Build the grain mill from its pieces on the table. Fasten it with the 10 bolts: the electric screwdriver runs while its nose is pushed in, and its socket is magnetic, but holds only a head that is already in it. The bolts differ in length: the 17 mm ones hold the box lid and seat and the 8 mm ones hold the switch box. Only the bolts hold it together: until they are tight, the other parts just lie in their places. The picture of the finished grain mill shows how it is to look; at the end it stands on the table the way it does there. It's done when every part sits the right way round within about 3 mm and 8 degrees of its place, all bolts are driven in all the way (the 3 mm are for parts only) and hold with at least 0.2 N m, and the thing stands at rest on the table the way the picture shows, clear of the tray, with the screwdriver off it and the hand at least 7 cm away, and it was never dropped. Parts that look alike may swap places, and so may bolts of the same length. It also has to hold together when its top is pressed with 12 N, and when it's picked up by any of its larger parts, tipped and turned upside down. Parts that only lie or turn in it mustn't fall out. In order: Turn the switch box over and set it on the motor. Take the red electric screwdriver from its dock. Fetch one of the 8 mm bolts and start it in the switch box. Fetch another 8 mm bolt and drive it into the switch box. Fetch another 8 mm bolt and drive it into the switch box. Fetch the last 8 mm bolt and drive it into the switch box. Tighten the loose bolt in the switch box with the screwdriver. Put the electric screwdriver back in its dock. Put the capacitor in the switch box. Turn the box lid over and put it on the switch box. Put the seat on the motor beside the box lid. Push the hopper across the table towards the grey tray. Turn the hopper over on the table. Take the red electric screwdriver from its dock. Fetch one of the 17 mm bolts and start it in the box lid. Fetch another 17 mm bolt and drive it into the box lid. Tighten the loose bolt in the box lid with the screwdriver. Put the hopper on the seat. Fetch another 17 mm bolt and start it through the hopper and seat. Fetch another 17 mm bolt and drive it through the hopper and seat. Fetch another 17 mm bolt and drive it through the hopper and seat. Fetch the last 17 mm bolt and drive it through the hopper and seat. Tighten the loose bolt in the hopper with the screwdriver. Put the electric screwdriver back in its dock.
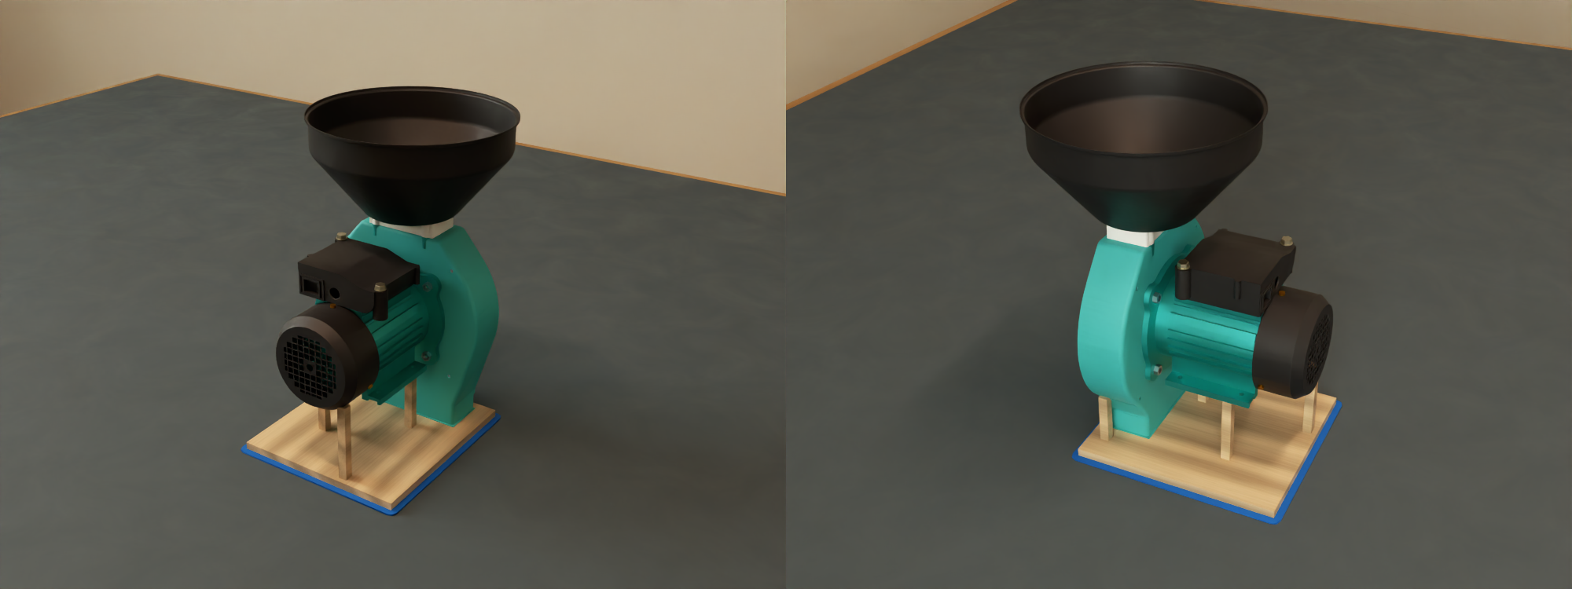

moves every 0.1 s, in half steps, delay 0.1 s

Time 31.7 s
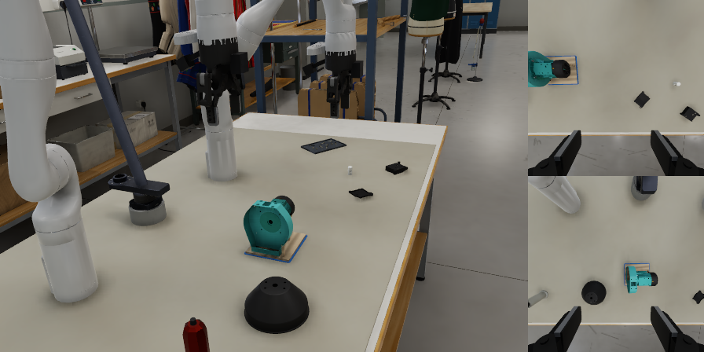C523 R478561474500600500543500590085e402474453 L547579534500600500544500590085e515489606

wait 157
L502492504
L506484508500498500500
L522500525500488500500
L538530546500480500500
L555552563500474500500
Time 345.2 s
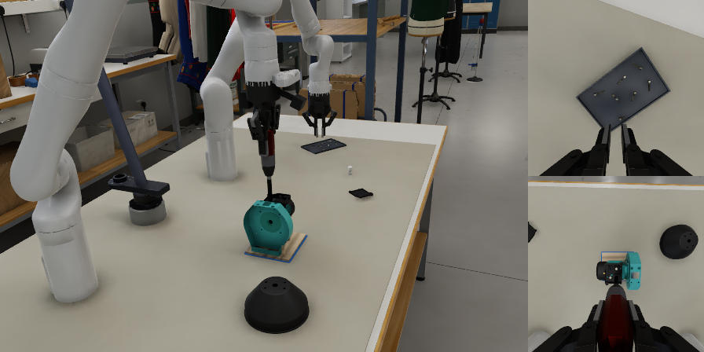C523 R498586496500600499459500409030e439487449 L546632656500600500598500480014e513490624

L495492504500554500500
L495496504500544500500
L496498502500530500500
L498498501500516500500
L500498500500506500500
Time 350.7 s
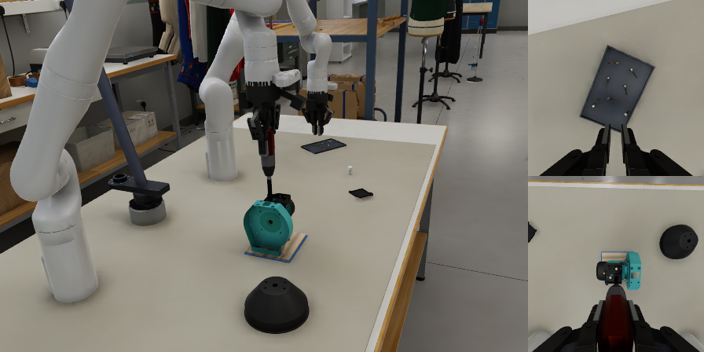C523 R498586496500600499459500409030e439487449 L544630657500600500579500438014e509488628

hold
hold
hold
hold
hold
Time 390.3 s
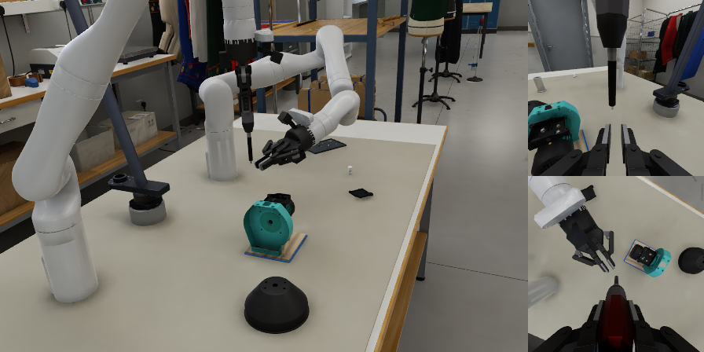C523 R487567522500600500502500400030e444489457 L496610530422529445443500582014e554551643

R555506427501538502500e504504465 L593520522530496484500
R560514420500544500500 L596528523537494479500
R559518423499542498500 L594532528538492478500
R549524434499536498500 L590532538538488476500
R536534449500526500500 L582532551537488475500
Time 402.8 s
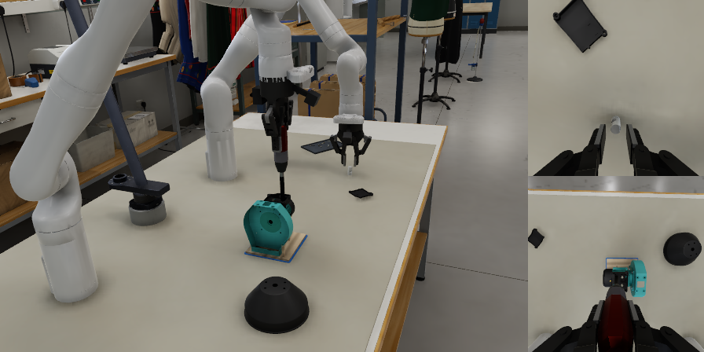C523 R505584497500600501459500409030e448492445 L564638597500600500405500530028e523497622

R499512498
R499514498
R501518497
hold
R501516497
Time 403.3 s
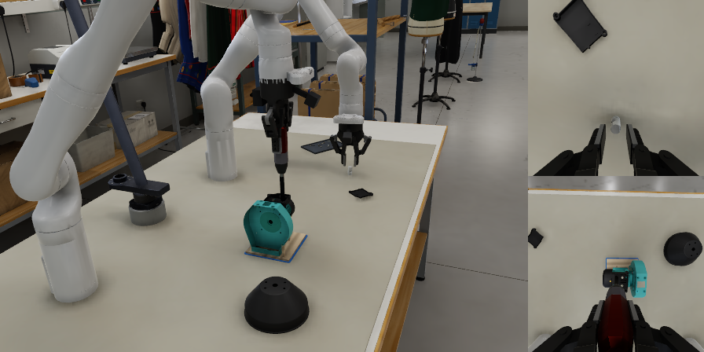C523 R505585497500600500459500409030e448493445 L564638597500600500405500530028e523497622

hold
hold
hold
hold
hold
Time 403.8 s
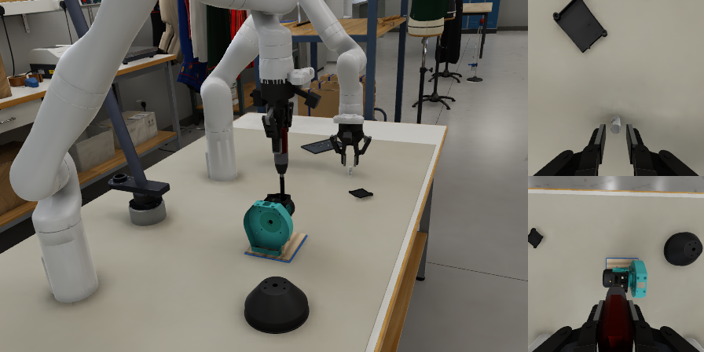C523 R506585497500600500459500409030e448493445 L564638597500600500405500530028e523497622

hold
hold
hold
hold
hold
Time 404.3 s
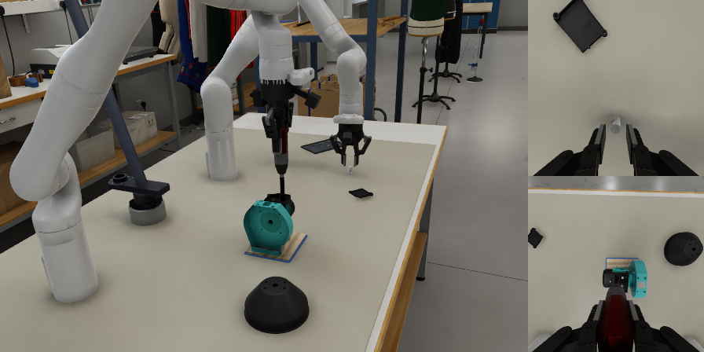C523 R506585497500600501459500409030e448493445 L564638597500600500405500530028e523497622

hold
hold
hold
hold
hold
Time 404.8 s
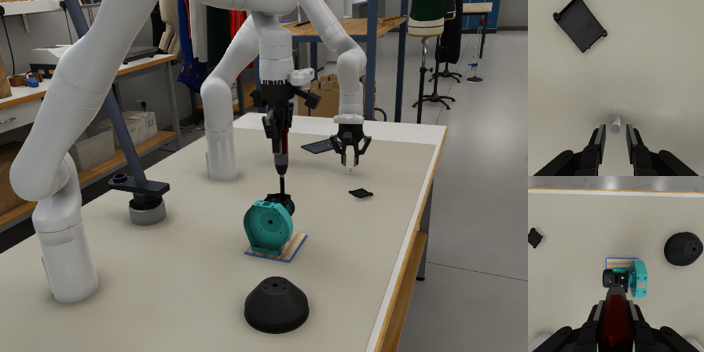C523 R506586497500600501459500409030e448493445 L564638597500600500405500530028e523497622

hold
hold
hold
hold
hold
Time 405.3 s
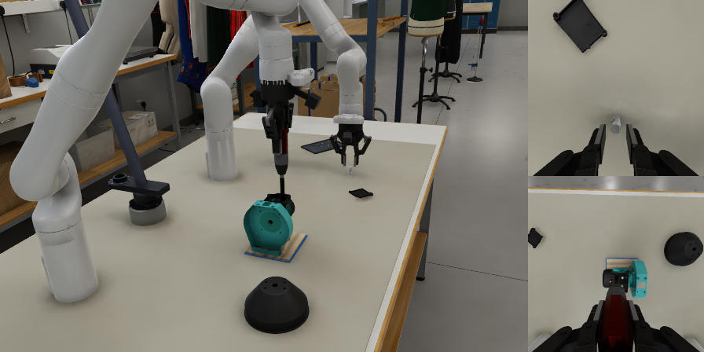C523 R506586497500600501459500409030e448493445 L564638597500600500405500530028e523497622

hold
hold
hold
hold
hold
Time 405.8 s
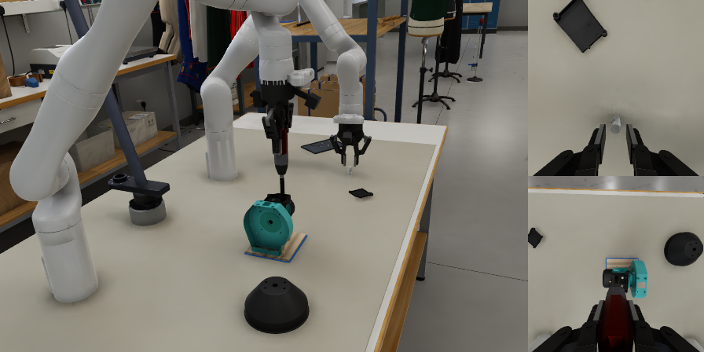C523 R506586497500600501459500409030e448493445 L564638597500600500405500530028e523497622

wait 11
R499506498
R499496498
R499486498
R501476497
R499468494e495496498
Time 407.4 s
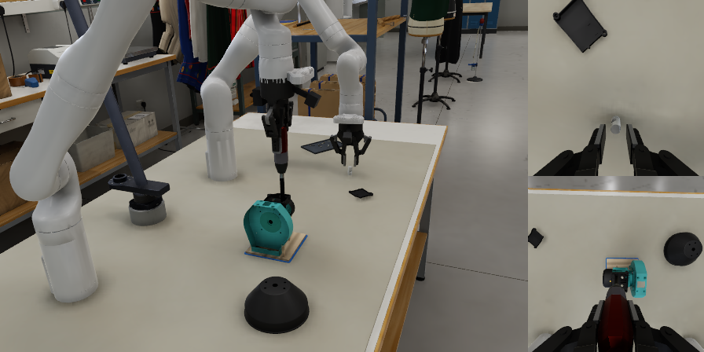C523 R505585497500600501459501409030e448492445 L564638597500600500405500530028e523497622

R493478485
R487500477
R491510484
R494512496500500500500
R497508499
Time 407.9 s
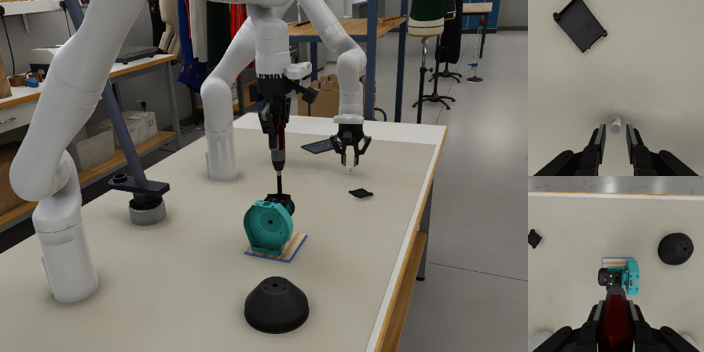C523 R504582494500600500459500409030e445491443 L564638597500600500405500530028e523497623

hold
hold
hold
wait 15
R502500499
R502502499
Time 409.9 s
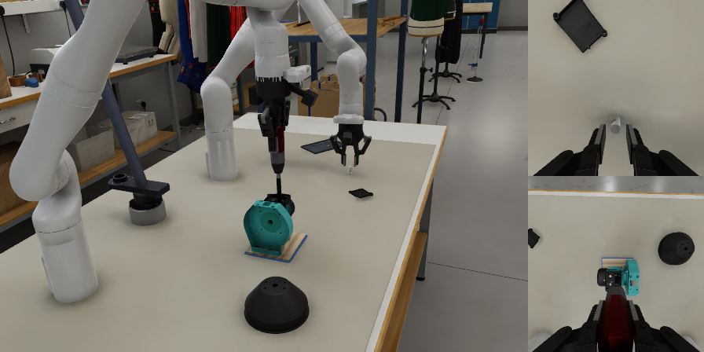C523 R503583494500600500459500409030e445491443 L564638597500600500405500530028e523497622

R500504500
hold
R498504501
R499506498
R500508500
R500508500
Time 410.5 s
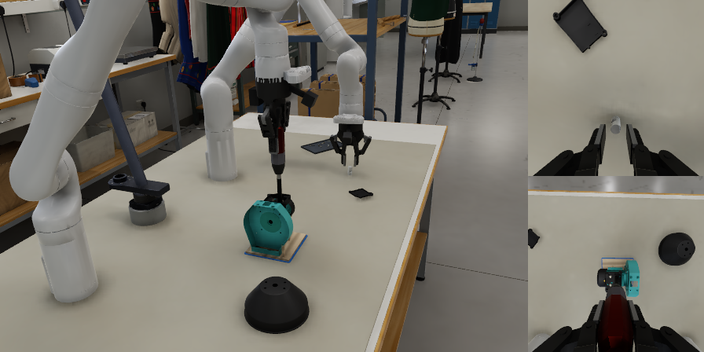C523 R504584494500600500459500409030e445491443 L564638597500600500405500530028e523497622

R500510500
R500510500
R500512500
R500512500
R500512500
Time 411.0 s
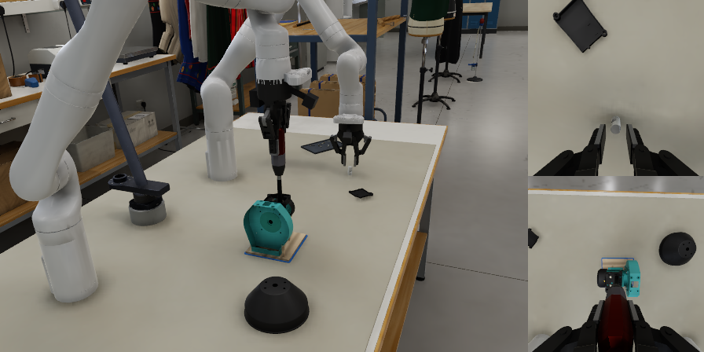C523 R504585494500600500459500409030e445491443 L564638597500600500405500530028e523497622

R499512498
R499514498
hold
R500512500
hold
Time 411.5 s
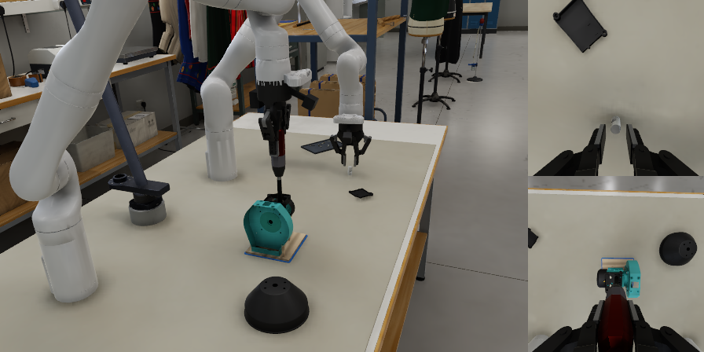C523 R504585494500600500459500409030e446491443 L564638597500600500405500530028e523497622

hold
hold
hold
hold
hold
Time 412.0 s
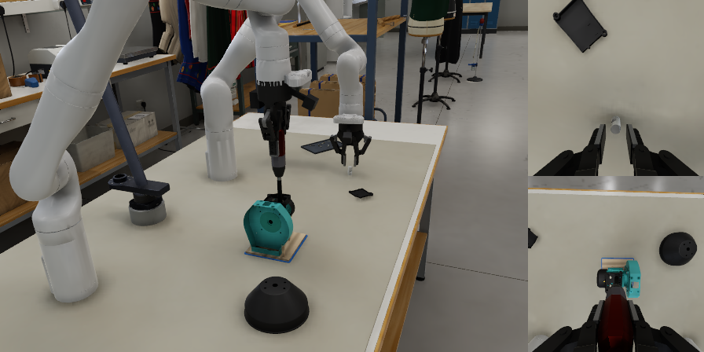C523 R504586494500600500459500409030e446491443 L564638597500600500405500530028e523497622

R499510498
hold
hold
hold
hold
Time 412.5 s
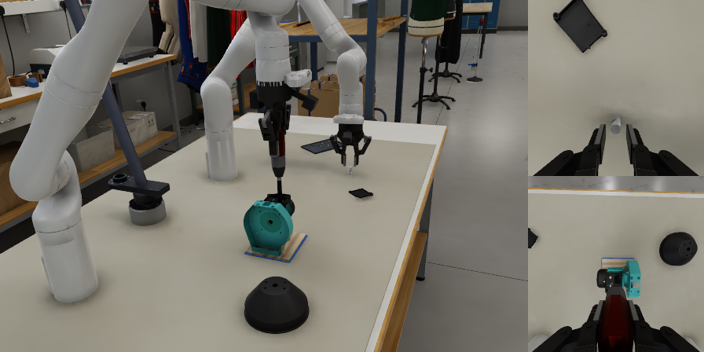C523 R504586494500600500459500409030e446491443 L564638597500600500405500530028e523497622

hold
hold
hold
hold
hold
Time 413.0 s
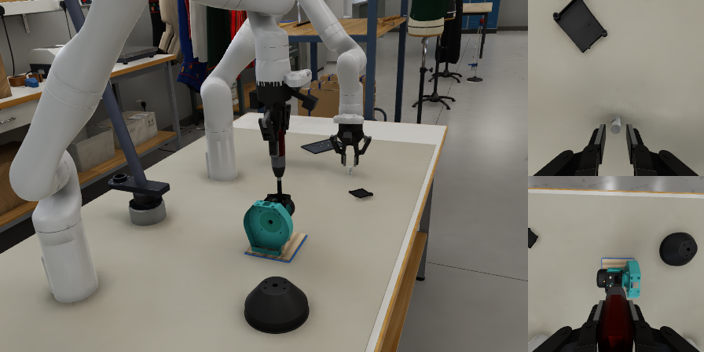C523 R504586494500600500459500409030e446491443 L564638597500600500405500530028e523497622

hold
hold
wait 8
R500504500
R500492500
R497480499
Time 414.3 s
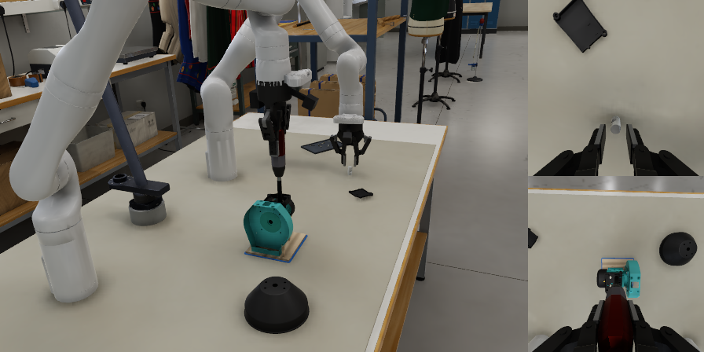C523 R504585494500600500459500409030e446491443 L564638597500600500405500530028e523497622

R492472501
R483468506
R471486513e485490500
R469504514
R481514506
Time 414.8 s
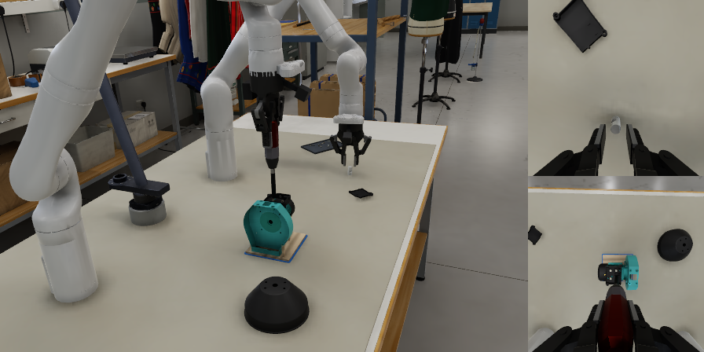C523 R499581496500600500459500409030e442489443 L564638597500600500405500530028e523497623

R495514502
R500510500
R501506502
R501504502
R500504500
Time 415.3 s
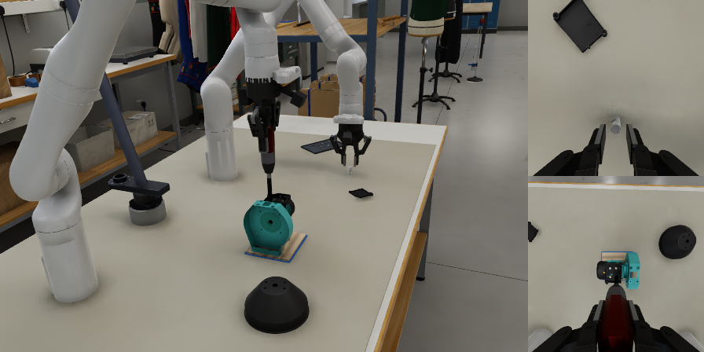C523 R498584496500600500459500409030e442489443 L564638597500600500405500530028e523497622

R500504500
hold
R500504500
R500506500
R500508500
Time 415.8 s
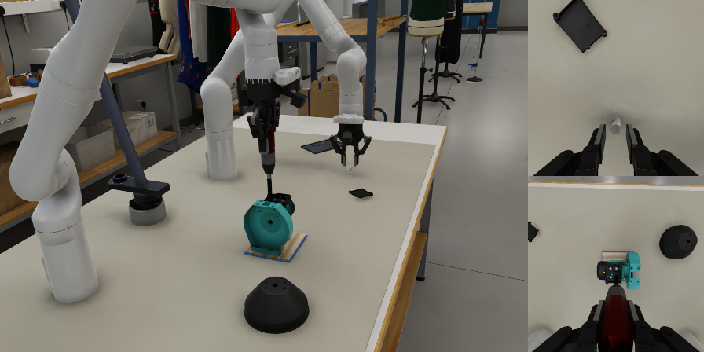C523 R498584496500600500459500409030e442489443 L564638597500600500405500530028e523497622

R499510498
R499510498
R499510498
R500508500
R500510500
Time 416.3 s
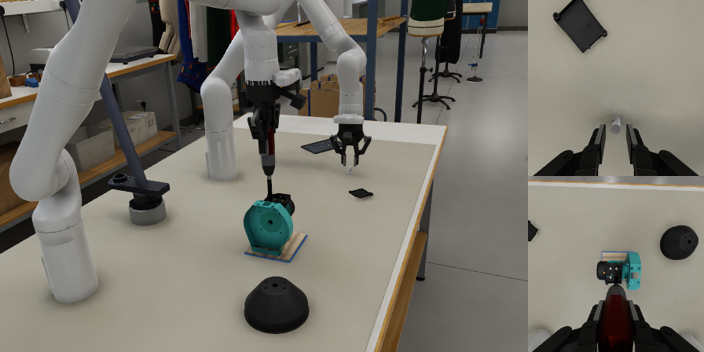C523 R498585496500600500460500408030e442489443 L564638597500600500405500530028e523497622

R500510500
R499510498
hold
hold
hold
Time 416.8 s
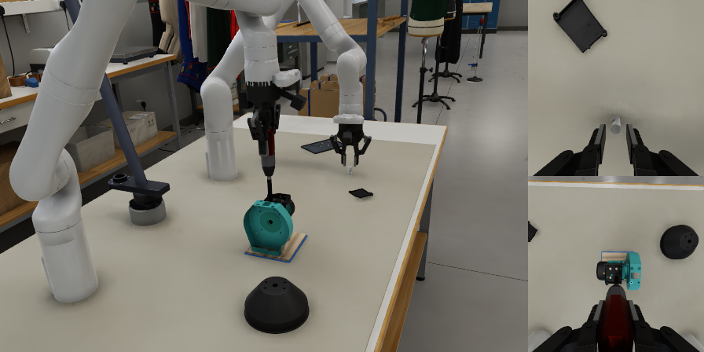C523 R498586496500600500459500409030e442489443 L564638597500600500405500530028e523497622

hold
hold
hold
hold
hold
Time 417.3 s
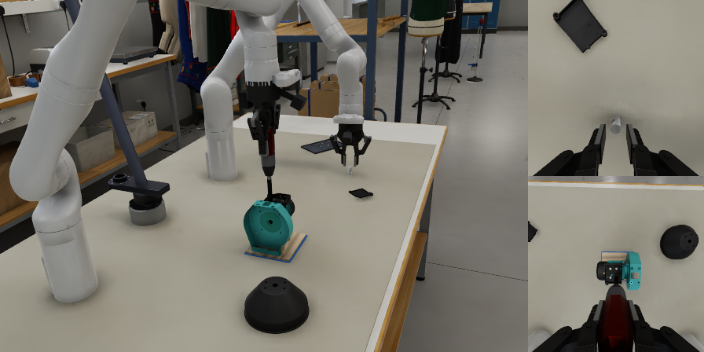C523 R498586496500600500459500409030e442489443 L564638597500600500405500530028e523497622

hold
hold
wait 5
R500504500
R500494500
R500484500
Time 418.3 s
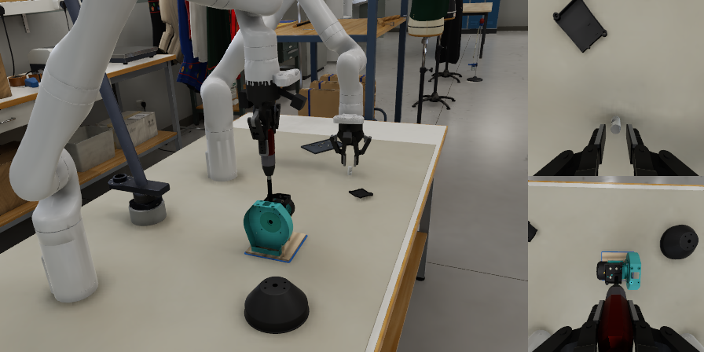C523 R498585496500600500459500409030e442489443 L564638597500600500405500530028e523497622

R500476500
R507468501
R524478505
R535494504
R535504504
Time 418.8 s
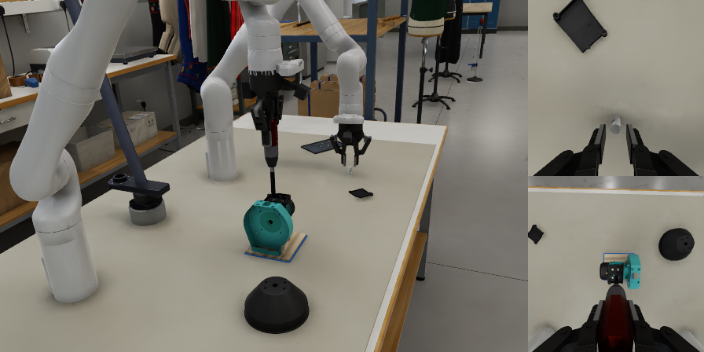C523 R501580497500600500459500409030e442489444 L564638597500600500405500530028e523497622

R524510505
R512512503
R504514500
R500508500
R500504500
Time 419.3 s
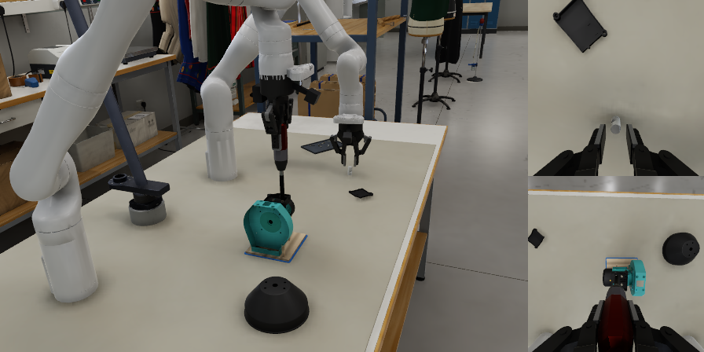C523 R505583497500600500459500409030e447492446 L564638597500600500405500530028e523497622

R500502500
R500502500
R500504500
R500504500
R500506500
R500508500
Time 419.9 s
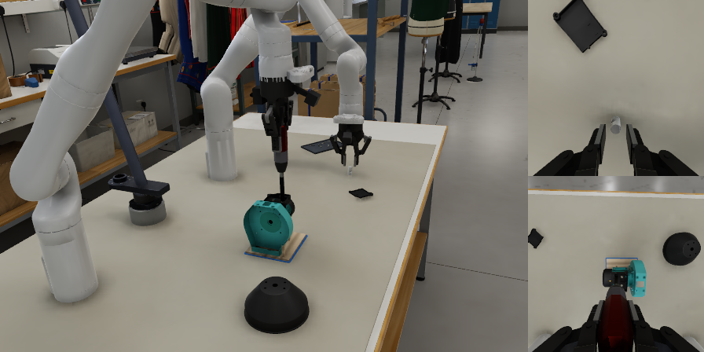C523 R505584497500600500459500409030e448492446 L564638597500600500405500530028e523497622

R500510500
R500510500
R500512500
hold
R500512500e507506492
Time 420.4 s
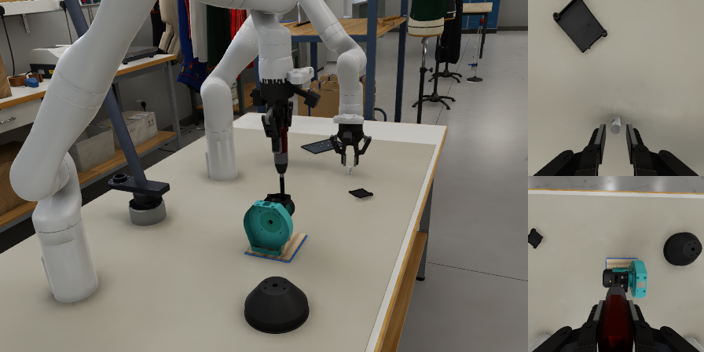C523 R505585498500600500459500409030e448492446 L564638597500600500405500530028e523497622

R499514498
hold
R500512500
hold
R500510500
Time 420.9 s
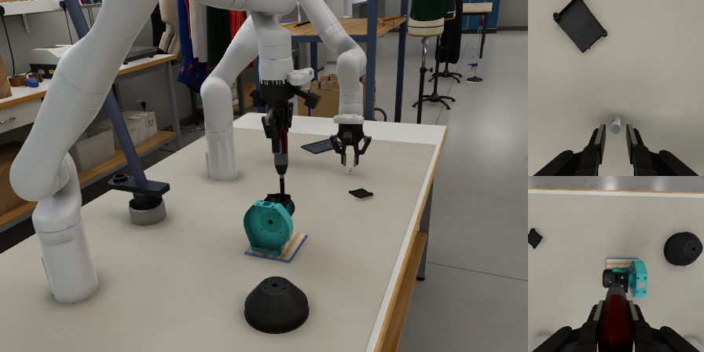C523 R505586498500600500459500409030e448493445 L564638597500600500405500530028e523497622

hold
hold
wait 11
R499502498
R499490498
R496478500
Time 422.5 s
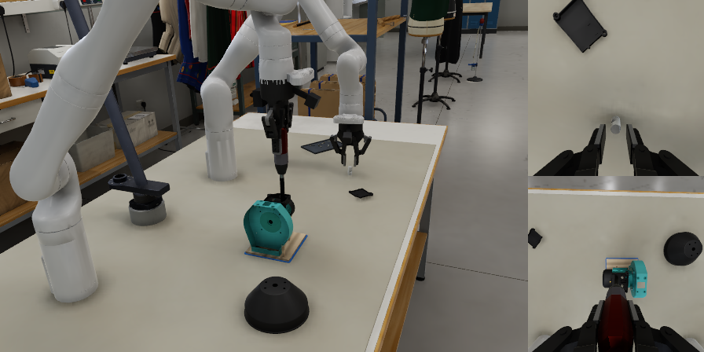C523 R505585498500600500459500409030e448493445 L564638597500600500405500530028e523497622

R493468503
R481470511
R467490515
R470510511
R487516506
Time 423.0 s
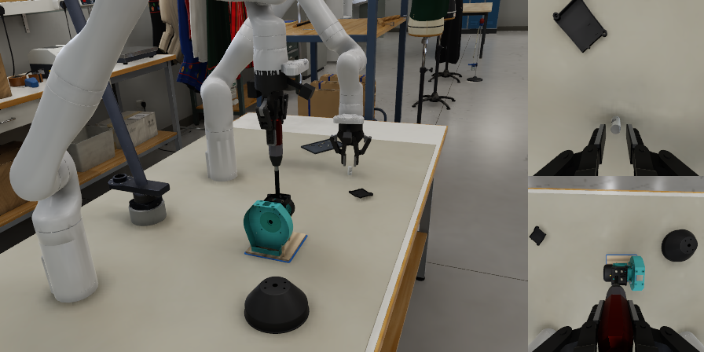C523 R501581499500600500459500409030e445490446 L564638597500600500405500530028e523497622

R497514499
R500508500
R500502500
R498502501
R498504501
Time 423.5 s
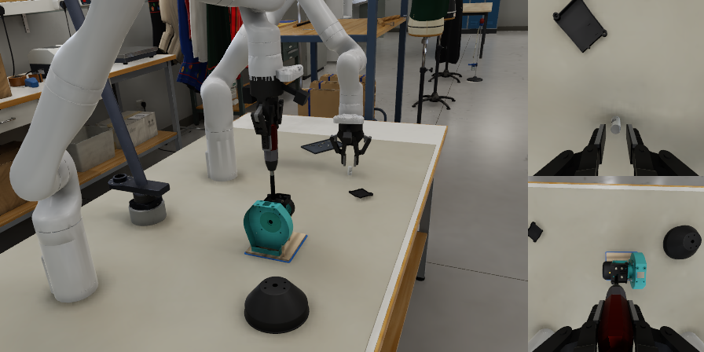C523 R500584500500600500459500409030e444490446 L564638597500600500405500530028e523497622

hold
R501504502
R500506500
R500508500
R499506498
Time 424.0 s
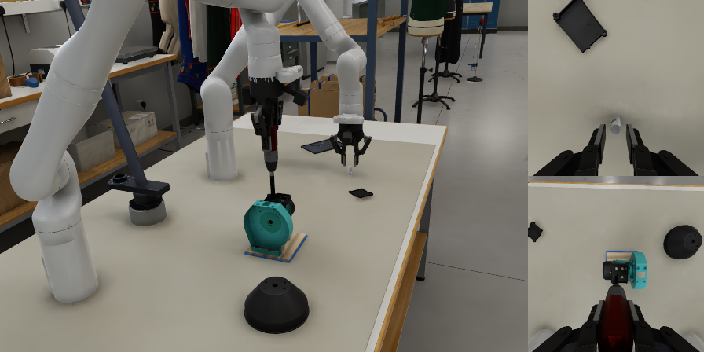C523 R500585500500600500459500409030e444490446 L564638597500600500405500530028e523497622

R500508500
R500508500
R500512500
R499512498
hold
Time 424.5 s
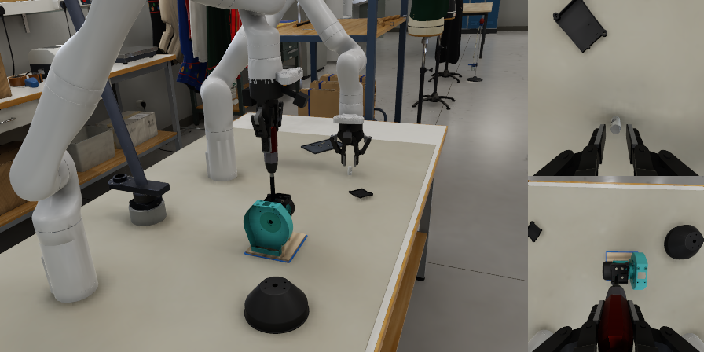C523 R500585500500600500459500409030e445490446 L564638597500600500405500530028e523497622

R499510498
hold
hold
hold
hold
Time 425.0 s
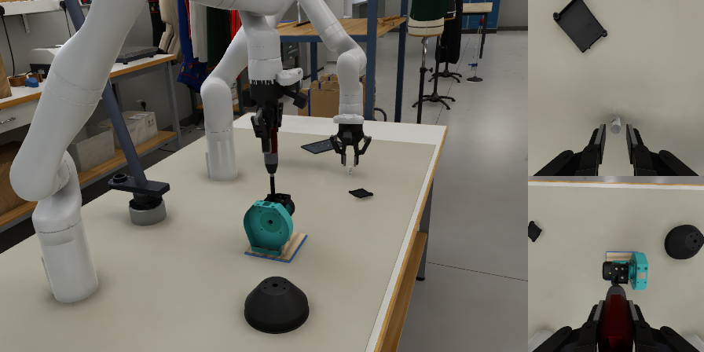C523 R500586500500600500459500409030e445490446 L564638597500600500405500530028e523497622

hold
hold
hold
hold
hold
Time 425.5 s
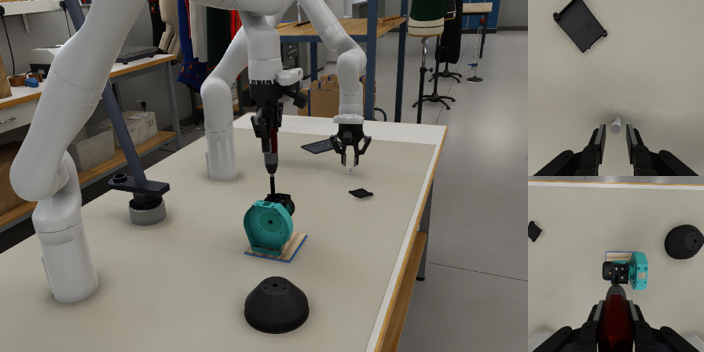C523 R500586500500600500459500409030e445490446 L564638597500600500405500530028e523497622

hold
hold
hold
hold
hold
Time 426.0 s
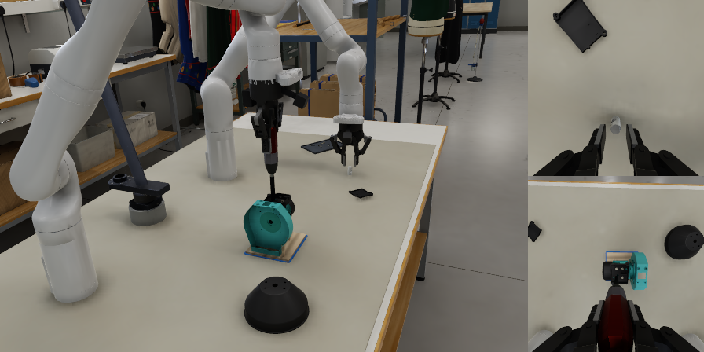C523 R500586500500600500459500409030e445490446 L564638597500600500405500530028e523497622

hold
hold
R497502499
R497490499
R497474499e496498495
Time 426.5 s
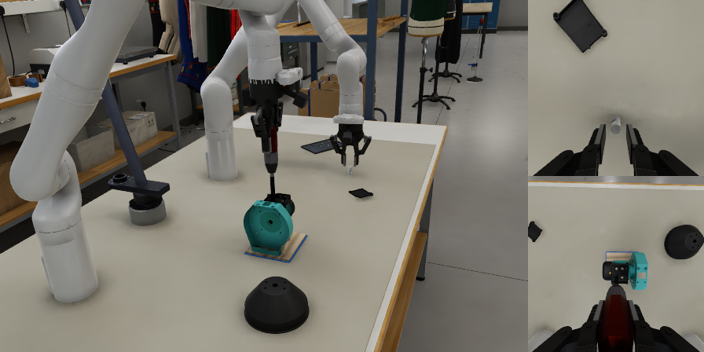C523 R500585500500600500459500409030e444490446 L564638597500600500405500530028e523497622

R497456497
R494448476
R488468440500496500500
R484486411500494500500
R479492400500492500500
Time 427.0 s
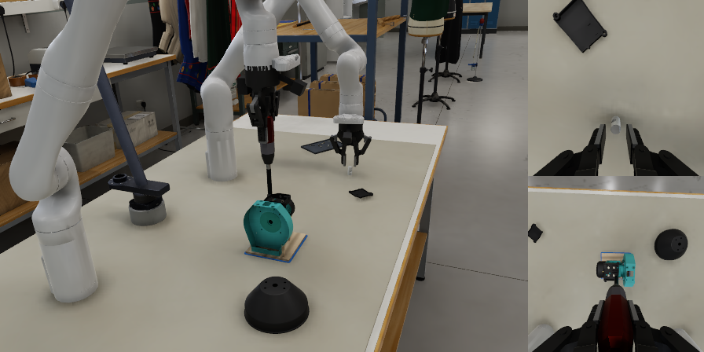C523 R497577492500600500461500408030e439487443 L564638597500600500405500530028e523497622

R478494398500492500500e444484449
R477498396501492502500
R478500398501492502500
R477502396498492501500
R478502398498492501500
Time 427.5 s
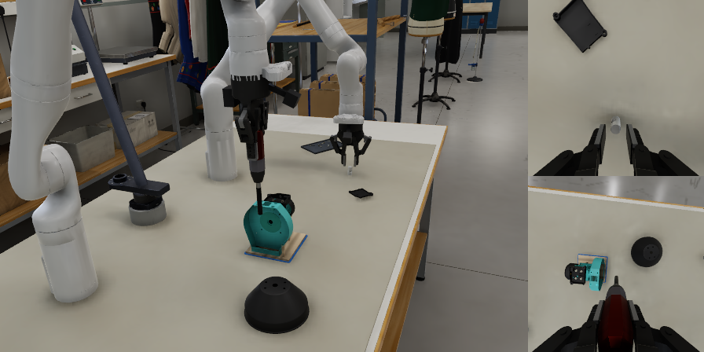C523 R492577465500600501468501405030e424483431 L564638597500600500405500530028e523497623

R479502400500492500500e455496468
R479500400500492500500
R479502400500492500500
R481502399498492501500
R480504397498492501500e471508465
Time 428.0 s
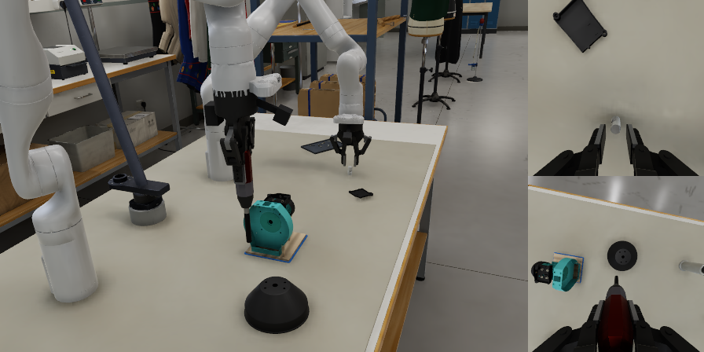C523 R486578438500600500476500403030e411482423 L564638597500600500405500530028e523497623

R480502397500494500500
R481504399500494500500
R481504399500492500500
R480506397501492502500
R478504398500492500500e480520456
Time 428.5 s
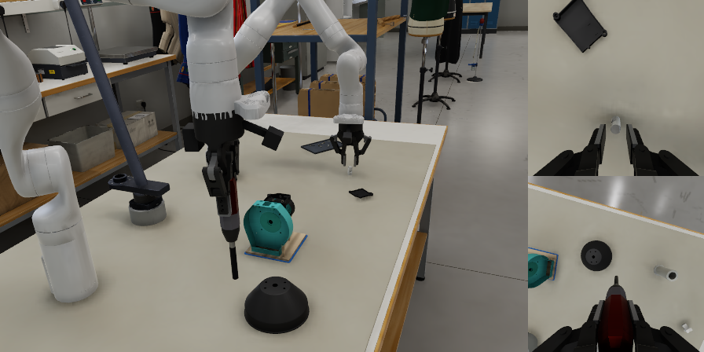C523 R481579411500600500483500402030e404484414 L564638597500600500405500530028e523497623

R477506401498492501500
R475506401498492501500
R477504401498492501500
R480502402500492500500e486526454
R481502403500492500500
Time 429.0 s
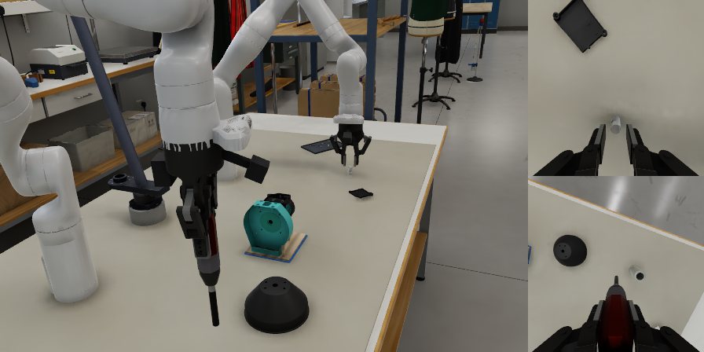C523 R475581385500600500490500400030e399489403 L564638597500600500405500530028e523497622

R483512418500494500500
R488524444
R492532468497498499500
R497528488
R499520498
